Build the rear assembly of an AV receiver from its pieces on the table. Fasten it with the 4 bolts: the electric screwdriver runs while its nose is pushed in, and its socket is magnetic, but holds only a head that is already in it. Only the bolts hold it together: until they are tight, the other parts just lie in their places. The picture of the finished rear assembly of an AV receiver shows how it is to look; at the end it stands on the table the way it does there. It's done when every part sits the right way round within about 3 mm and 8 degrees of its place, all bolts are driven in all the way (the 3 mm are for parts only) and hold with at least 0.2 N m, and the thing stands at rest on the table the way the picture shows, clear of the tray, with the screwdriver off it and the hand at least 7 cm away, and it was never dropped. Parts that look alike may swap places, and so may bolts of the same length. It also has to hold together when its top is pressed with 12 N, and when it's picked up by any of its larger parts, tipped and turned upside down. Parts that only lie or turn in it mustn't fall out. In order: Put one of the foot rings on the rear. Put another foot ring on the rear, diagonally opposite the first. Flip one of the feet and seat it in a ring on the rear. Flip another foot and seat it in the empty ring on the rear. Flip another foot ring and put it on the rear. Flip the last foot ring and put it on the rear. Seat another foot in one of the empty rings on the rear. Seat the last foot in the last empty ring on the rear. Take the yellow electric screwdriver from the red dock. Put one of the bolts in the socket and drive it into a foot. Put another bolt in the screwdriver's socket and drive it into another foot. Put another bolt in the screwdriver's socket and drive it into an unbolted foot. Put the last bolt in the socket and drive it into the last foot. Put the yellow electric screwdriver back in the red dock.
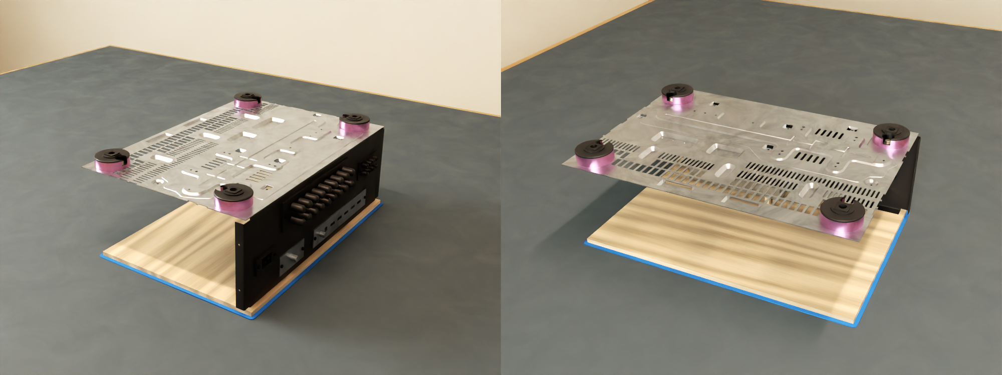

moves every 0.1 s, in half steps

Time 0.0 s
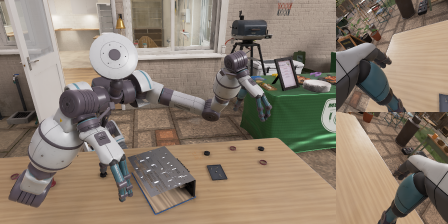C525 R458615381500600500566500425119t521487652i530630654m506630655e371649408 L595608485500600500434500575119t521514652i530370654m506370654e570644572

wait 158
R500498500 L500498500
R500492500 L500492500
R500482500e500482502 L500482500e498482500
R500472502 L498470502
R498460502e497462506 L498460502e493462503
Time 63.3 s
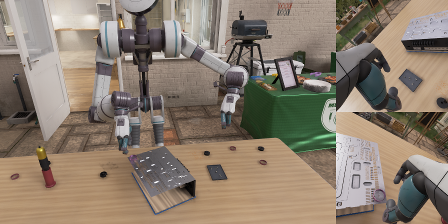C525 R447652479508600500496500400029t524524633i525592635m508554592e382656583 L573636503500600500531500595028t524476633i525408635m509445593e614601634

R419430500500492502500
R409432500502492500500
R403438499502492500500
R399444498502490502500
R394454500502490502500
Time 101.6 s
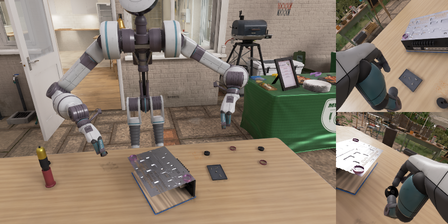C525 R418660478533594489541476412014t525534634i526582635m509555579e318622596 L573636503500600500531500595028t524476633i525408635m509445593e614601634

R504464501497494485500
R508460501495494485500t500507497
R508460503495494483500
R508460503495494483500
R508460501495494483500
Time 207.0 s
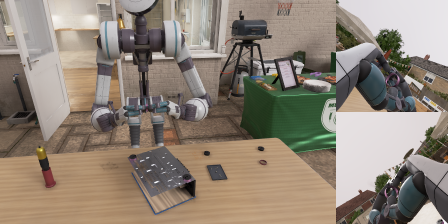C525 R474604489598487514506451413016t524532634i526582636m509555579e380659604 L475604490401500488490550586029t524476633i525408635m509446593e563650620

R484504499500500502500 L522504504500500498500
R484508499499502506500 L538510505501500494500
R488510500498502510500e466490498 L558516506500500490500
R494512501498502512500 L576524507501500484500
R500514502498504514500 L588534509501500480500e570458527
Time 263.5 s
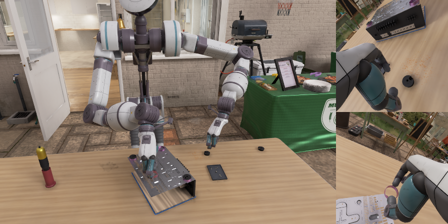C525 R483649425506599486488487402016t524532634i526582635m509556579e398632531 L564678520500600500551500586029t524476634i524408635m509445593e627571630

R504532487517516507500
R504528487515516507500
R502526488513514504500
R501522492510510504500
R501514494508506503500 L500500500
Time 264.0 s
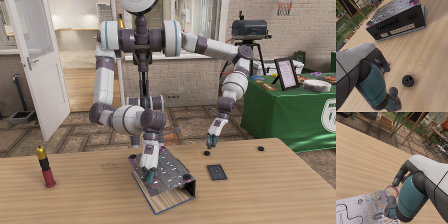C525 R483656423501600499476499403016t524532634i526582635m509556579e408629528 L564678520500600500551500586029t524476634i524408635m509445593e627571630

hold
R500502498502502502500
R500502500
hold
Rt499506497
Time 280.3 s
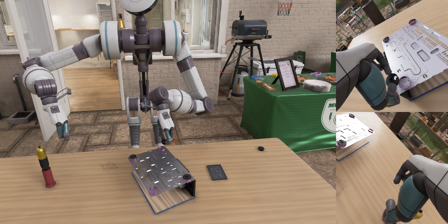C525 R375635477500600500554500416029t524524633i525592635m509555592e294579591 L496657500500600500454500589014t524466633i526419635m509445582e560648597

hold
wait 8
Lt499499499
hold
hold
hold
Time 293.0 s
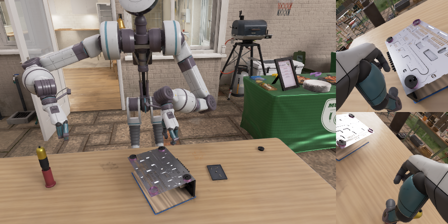C525 R375636477500600500554500416029t524524633i525592635m509555592e293579591 L504656500499600497456502590029t524476633i525408635m509445593e565646602

L607478527500514500500
L611482526502514500500
L611488526502514500500
L612490524500514500500e605418573
L610492523500514500500
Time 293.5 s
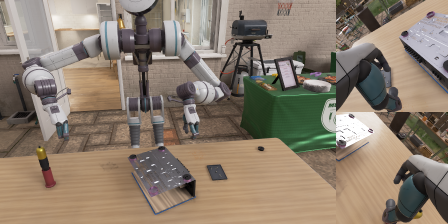C525 R375636477500600500554500416029t524524633i525592635m509555592e294579591 L531652507499600498468502595029t524476633i525408635m509445593e591631618

L610492523500514500500
L612496524500514500500
L611500526500514500500
L613504526500514500500e579366571
L611504526500514500500
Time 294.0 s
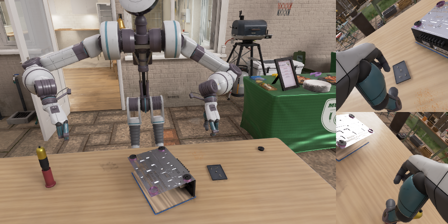C525 R375635477500600500554500416029t524524633i525592635m509555592e293579591 L559652513499600498480502598029t524476633i525408635m509445593e613603637

L604504522500512500500
L594506521502512500500e536396547
L594508521500512500500e506452558
R500500500 L603512524500514500500e486494571
L611522530502514500500
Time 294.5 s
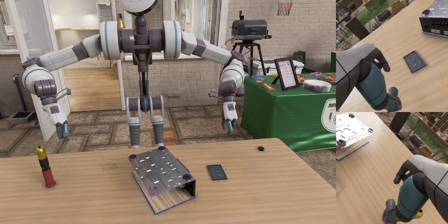C525 R375636477500600501554500416029t524524633i525592635m509555592e293579591 L581653518499600499490501600029t524476633i525408635m509445593e620582651

L613520526500514498500
L610520521500514498500
L610526523500512498500
L608526523500512500500
L607528525500514500500
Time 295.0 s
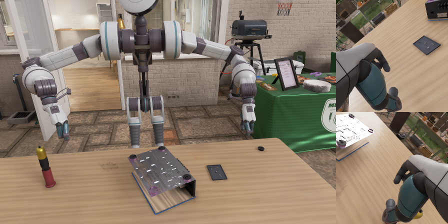C525 R375636477500600500554500416029t524524633i525592635m509555592e293579591 L612660524499600498504502600029t524476633i525408635m509445593e620574660

L605534525502514498500
L605538525502514498500
L603546524500514498500
L601550524500514498500
L592550520500514498500
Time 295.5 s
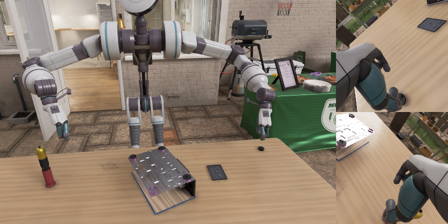C525 R375636477500600500554500416029t524524633i525592635m509555592e293579591 L638670530500600499516501599029t524476633i525408635m509445593e621572658

L578548518500512498500e498528475
L559540512500510498500
L539526507
L519522509
hold
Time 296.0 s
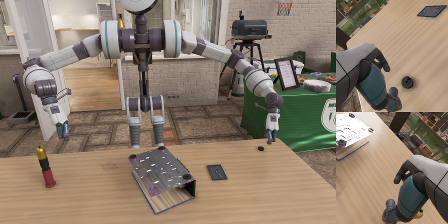C525 R375636477500600501554501416029t524524633i525592635m509555592e294580591 L649678533500600499522501598029t524476633i525408635m509445593e620579654

R500498500500500500500
L500500500500502500500
R500500500
L500500500500500500500
hold
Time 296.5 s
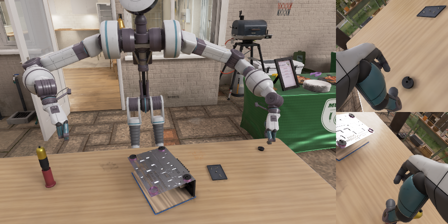C525 R375636477500600501554501416029t524524633i525592635m509555592e294579591 L649678533500600499522501598029t524476633i525408635m509445593e620579654

hold
hold
hold
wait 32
L500500500500504500500
L498500500500510500500
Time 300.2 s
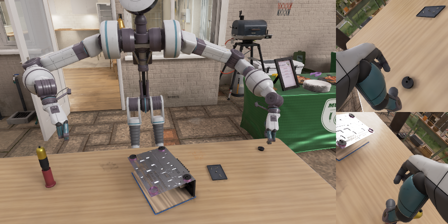C525 R375636477500600501554501416029t524524633i525592635m509555592e294579591 L649678533501600499524500597029t524476633i525408635m509445593e620579654

L496502499500518500500e502508490
L494502499500524500500
L494506501500532500500
L495496495500538500500
L492504501502540500500
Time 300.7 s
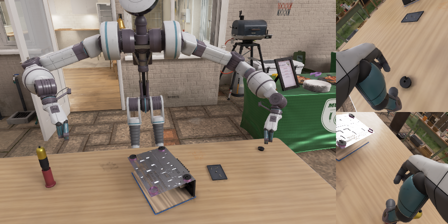C525 R375635477500600501554501416029t524524633i525592635m509555592e293579590 L647678533501600500548500588029t524476633i525408635m509445593e620583650

L492506501502540500500
L492506501500540502500
L494506499500542502500
L494506501502542500500
L494506499502540498500
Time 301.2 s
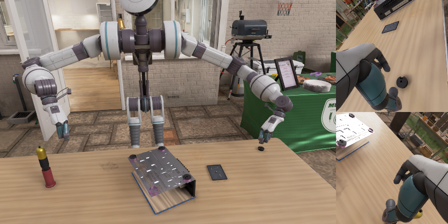C525 R375635477500600501554501416029t524524633i525592635m509555592e293579590 L646680533501600499576500566029t524476633i525408635m509445593e620588641

L494508501502540500500
L494508501502540500500
L492506501502540500500
L492506499502540500500
L494508499502540500500
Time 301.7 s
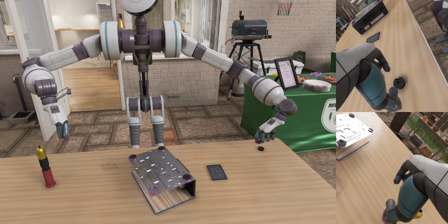C525 R375636477500600501554501416029t524524633i525592635m509555592e293579590 L644682533500600499594500535029t524476633i525408635m509445593e619593631

L494508499500542500500
L496508501500542498500
L496508501502540498500
L496508499502540498500
L494508499502540500500e495504457
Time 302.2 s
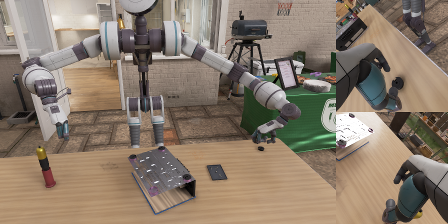C525 R375636477500600501554501416029t524524633i525592635m509555592e293579590 L643684533501600499600499500029t524476633i525408635m509445593e618596621

L494510499502540500500
L496508499502540500500
L496512501502540498500
L496510499500540498500
L496508499500542498500
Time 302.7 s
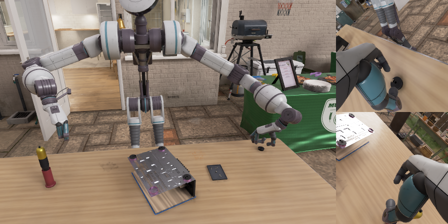C525 R375636477500600501554501416029t524524633i525592635m509555592e293579591 L642686533500600499594499466029t524476633i525408635m509445593e617597612

L496510501502542500500
L498508500502540500500
L498510500500540498500
L498508500500540498500
L498510502500536498500
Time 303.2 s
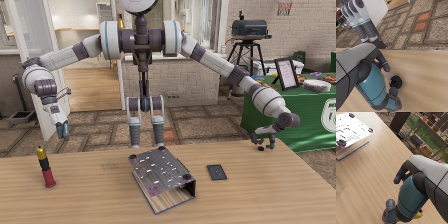C525 R375636477500600501554501416029t524524633i525592635m509555592e293579591 L641688534500600499576499435029t524476633i525408635m509445593e616598607

L498512500502530500500
L498516500500524500500
L498518500500514500500
L500516500500506498500
L500512500
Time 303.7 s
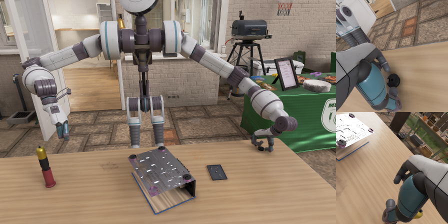C525 R375636477500600501554501416029t524524633i525592635m509555592e293579591 L641692534500600500566499425029t524476633i525408635m509445593e614599604

L500508500
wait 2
Lt500499500i500501501
Lt500496500i501505501
Lt500492500i501508500
Lt500490500i501505500
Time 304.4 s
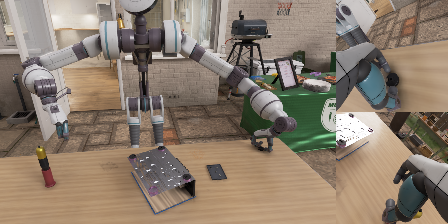C525 R375636477500600501554501416029t524524633i525592635m509555592e293579591 L641693534501600500566499425023t524473633i525412635m509445593e614600604

Lt500497500i501505500
Lt500499500i500505500
Lt500505500i500501500
Lt500501499i500502499m500500498
Lm500501496
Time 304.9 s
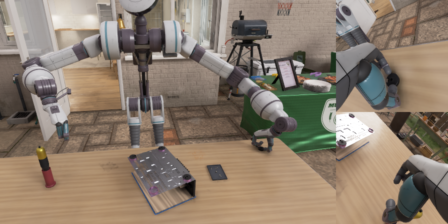C525 R375636477500600501554501416029t524524633i525592635m509555592e293579591 L641693534501600500566499425019t524470633i526417635m509445593e614600604

Lt500496499i500505499
Lt500496499m500500496
Lt500497500m500500496
hold
Lm500500498
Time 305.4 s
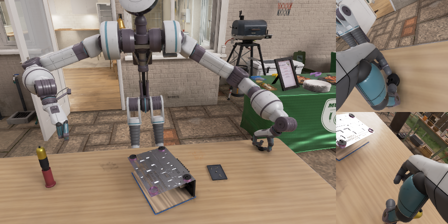C525 R375636477500600501554501416029t524524633i525592635m509555592e293579591 L641692534501600500566499425015t524468633i526419635m509446587e614599604

hold
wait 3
L500500500
L500496500
L496488499500498500500
L493476495500492500500i501503499
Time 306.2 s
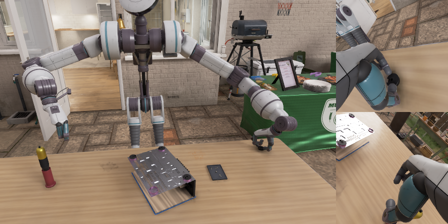C525 R375636477500600501554501416029t524524633i525592635m509555592e293579591 L641692533501600500566499425014t524467634i526419635m509446585e615599604

L482464489500484500500m500500499e513480508
L473456483500478500500e517470509
L464452475500470500500
L455450470500464502500
L447452464500462502500
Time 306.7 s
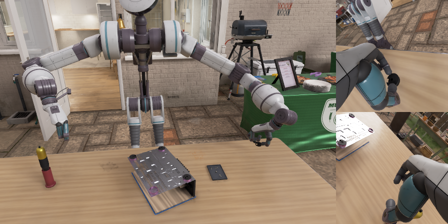C525 R375636477500600501554501416029t524524633i525592635m509555592e294579591 L632680528502600500582499443014t524467634i526419635m509446584e617594607

L446452462500460502500
L444454460500460502500m500500499
L442458459499460504500
L440462459499460504500e504496513
L440466459500458502500
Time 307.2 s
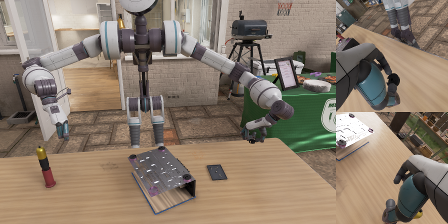C525 R375636477500600501554501416029t524524633i525592635m509555592e294579591 L618669518501600500597499474014t524467634i526419635m509446584e618593610

L441468457498460502500
L439470455498460502500
L437472454500460502500e494516511
L435470454500460502500
L435474456498460502500
